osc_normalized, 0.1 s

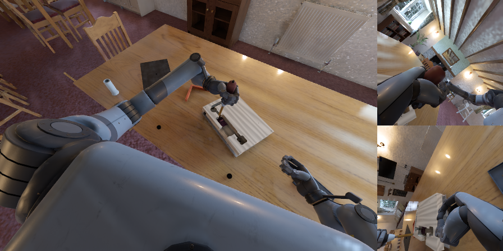R 359 -287 121, 36 93 1, 77 -29 -57, 0, tips 18 39 107, 24 50 109, 6 43 72, -13 41 64. L 435 -24 268, -90 -43 3, -43 90 -2, 0, tips 38 -59 105, 24 -36 71, 6 -35 70, -12 -32 65. Base. Head 21 62. Camera 111 23 648, 43 17 -88, 36 -93 0

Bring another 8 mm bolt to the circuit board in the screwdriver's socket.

[0.000, 0.000, 0.000, 0.000, 0.000, 0.000, 1.00, 0.000, 0.000, 0.000, 0.000, 0.000, 0.000, 0.000, 0.000, 0.000, 0.000, 0.000, 0.000, 0.003, 0.003, -0.033, 0.000, 0.000, 0.000, 1.00, 0.000, 0.000, 0.000, 0.000, 0.000, 0.000, 0.000, 0.000, 0.000, 0.000, 0.000, 0.000, 0.000, 0.000, 0.000, 0.000, 0.000]
